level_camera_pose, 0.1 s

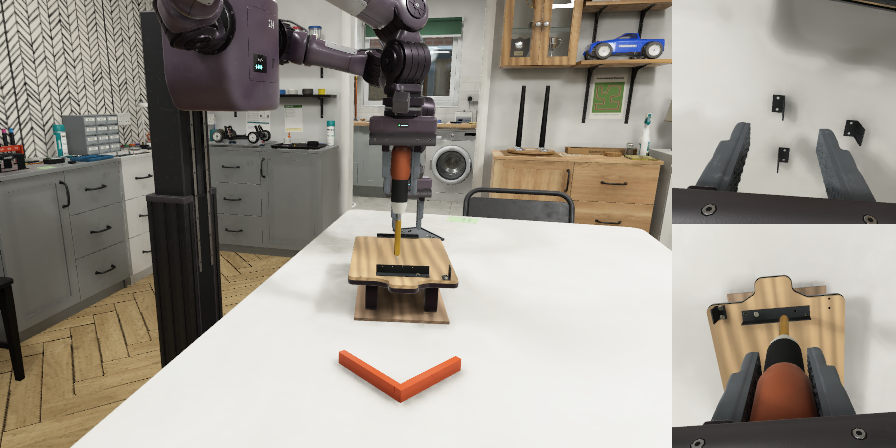R 113 146 837, 0 100 -1, -100 0 9, 34. L 181 303 1191, 0 100 0, -100 0 1, 50. Base. Camera 395, 0 25 97, 100 -1 0
R528536459500600499400500509034 L545576548500600500400500501050 B500500500

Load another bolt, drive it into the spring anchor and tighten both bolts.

R528536459500600499400500509000
